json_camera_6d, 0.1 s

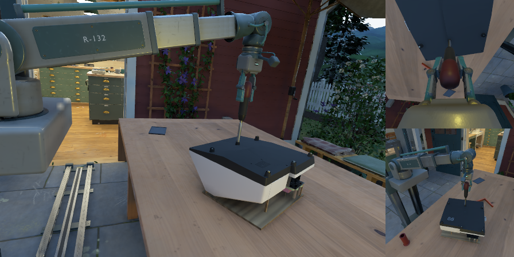R 177 -107 772, -10 96 26, -81 8 -58, 33. Base. Camera 1163, 10 -96 -26
{"arm": {"position": [0.177, -0.107, 0.772], "rotation": [0.581, 0.266, -0.770, -0.808, 0.077, -0.584], "gripper": 0.033}, "base": [0.000, 0.000, 0.000]}

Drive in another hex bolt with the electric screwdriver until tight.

{"arm": {"position": [0.177, -0.103, 0.773], "rotation": [0.573, 0.268, -0.774, -0.813, 0.071, -0.577], "gripper": 0.015}, "base": [0.000, 0.000, 0.000]}
